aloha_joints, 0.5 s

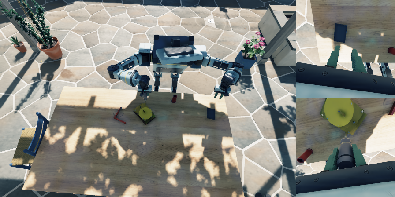R joints 126 50 -78 118 -78 103 -110, 434 -219 1003, -1 1 -100, 0 -100 -1, 34. L joints 118 74 -63 115 95 -108 -152, 441 394 1039, 15 0 -99, -23 -97 -3, 30. Torso joints 375. Base. Camera 1157 -151 2187, -50 -3 -86, -6 100 0
[2.063, 1.291, -1.095, 2.006, 1.665, -1.877, -2.651, 0.27, 2.191, 0.880, -1.363, 2.067, -1.363, 1.791, -1.920, 0.31, 0.375, 0.000, 0.000, 0.000]

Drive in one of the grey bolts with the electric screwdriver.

[2.063, 1.292, -1.095, 2.007, 1.666, -1.876, -2.650, 0.27, 2.193, 0.880, -1.361, 2.067, -1.360, 1.792, -1.920, 0.22, 0.375, 0.000, 0.000, 0.000]
